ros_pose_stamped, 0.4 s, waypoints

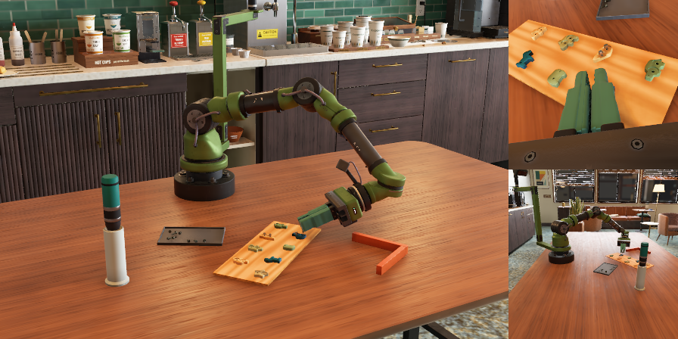R 348 -250 44, -81 -47 -36, -50 87 0, 6. Camera 664 -1599 605, -29 91 -30, 95 31 0
pose: {position: {x: 0.3484, y: -0.2500, z: 0.0441}, orientation: {x: 0.215, y: -0.797, z: 0.145, w: 0.546}}
gripper: {position: 0.0062}

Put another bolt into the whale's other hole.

pose: {position: {x: 0.3469, y: -0.2489, z: 0.0369}, orientation: {x: 0.215, y: -0.797, z: 0.145, w: 0.546}}
gripper: {position: 0.0001}
